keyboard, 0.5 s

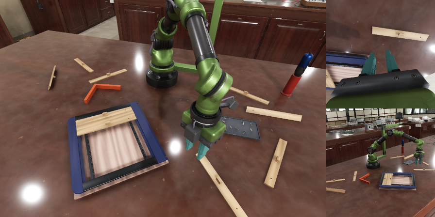R 101 404 291, 0 100 1, 66 1 -75, 31. Camera 508, 2 66 75, 100 -2 0

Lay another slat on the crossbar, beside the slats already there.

> d67 f24 s38 e16 z4
